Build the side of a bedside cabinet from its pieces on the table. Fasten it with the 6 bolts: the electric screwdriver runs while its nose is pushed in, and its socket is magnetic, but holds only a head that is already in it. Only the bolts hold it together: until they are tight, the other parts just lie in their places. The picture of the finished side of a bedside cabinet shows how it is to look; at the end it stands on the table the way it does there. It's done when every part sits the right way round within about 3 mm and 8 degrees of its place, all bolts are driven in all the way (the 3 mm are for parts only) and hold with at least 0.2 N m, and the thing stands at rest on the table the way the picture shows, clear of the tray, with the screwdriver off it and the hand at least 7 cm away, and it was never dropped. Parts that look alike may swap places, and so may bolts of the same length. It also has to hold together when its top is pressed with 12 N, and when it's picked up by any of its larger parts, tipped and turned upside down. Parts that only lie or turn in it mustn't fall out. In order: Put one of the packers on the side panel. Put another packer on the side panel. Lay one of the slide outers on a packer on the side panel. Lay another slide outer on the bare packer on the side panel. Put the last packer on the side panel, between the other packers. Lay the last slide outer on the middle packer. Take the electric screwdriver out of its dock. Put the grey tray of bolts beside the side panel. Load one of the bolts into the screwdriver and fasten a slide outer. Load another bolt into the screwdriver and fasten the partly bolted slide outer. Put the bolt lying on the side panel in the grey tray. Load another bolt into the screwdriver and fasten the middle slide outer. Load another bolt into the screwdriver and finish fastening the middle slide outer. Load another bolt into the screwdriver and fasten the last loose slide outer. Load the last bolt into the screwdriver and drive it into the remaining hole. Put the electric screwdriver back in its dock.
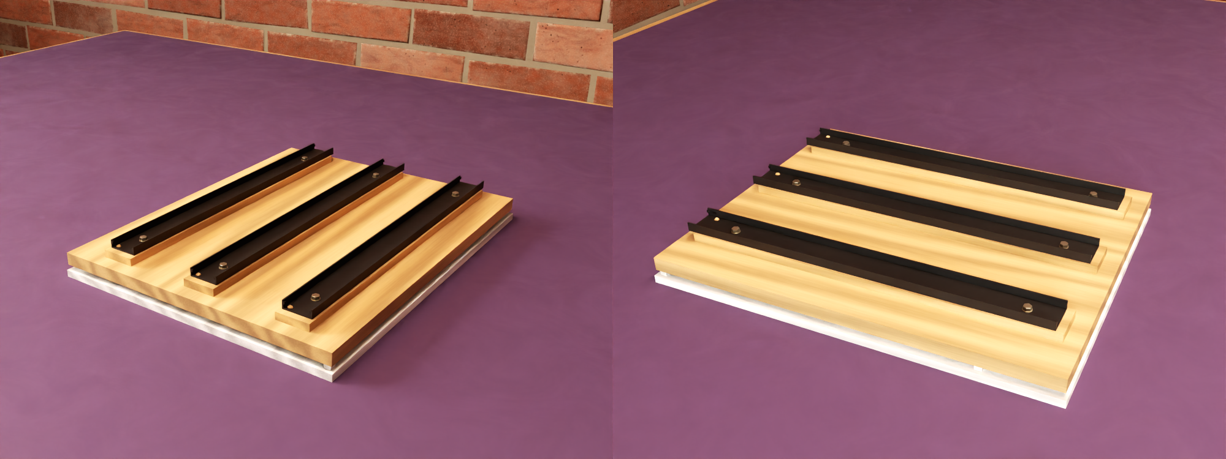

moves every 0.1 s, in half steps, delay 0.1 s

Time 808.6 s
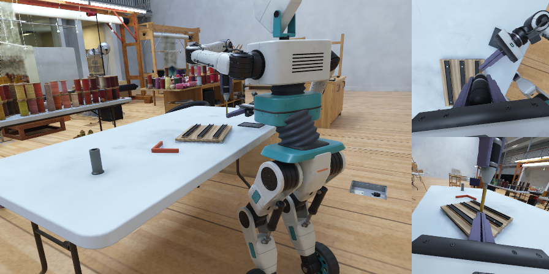C515 R528575653413515453452500588002e648555642 L528543652500600501599500487037e489488591

L500502500500478500500
L500500500500498500500
L500500500500512500500
hold
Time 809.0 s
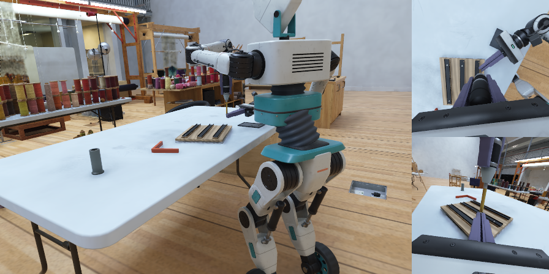C515 R528575653413515453452500588002e648555642 L528543652500600501600500493037e489488591

hold
hold
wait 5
L500498500500502500500
L501494498
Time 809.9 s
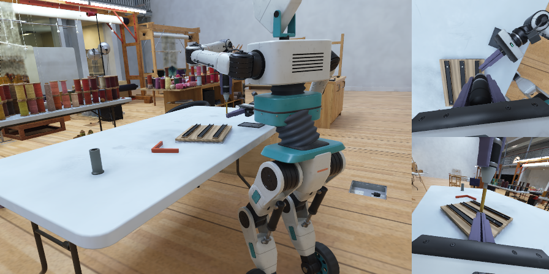C515 R528575653413515453452500588002e648555642 L528543652500600500599500490037e489488591

L501490498
L500488496500502500500
L499486495
L499486495
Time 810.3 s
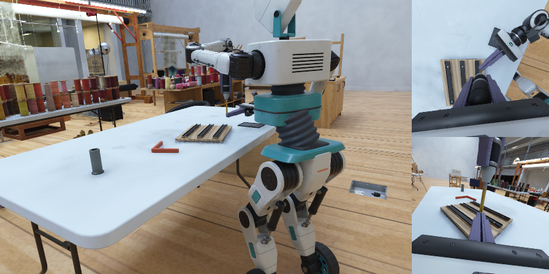C515 R528574653413514453452500588002e648556642 L528542652500600501599500488037e489487591

L500488493
L500492493
R501504498 L499494495
hold
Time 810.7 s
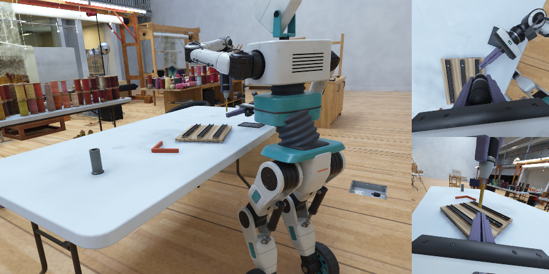C515 R528574653413514453452500588002e648556641 L528540650500600501599500488037e488486590

R500500500
hold
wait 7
L502500501
L502502504
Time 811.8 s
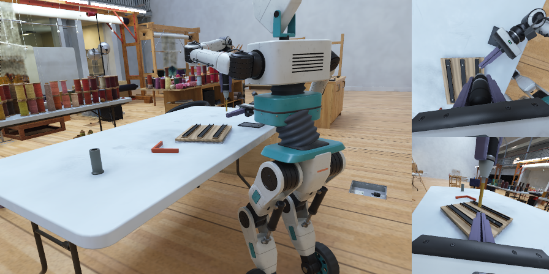C515 R528575653413514453452500588002e648556641 L528540650500600500599500488037e488486590

L502506508
L501508510
L500506507
L501502503
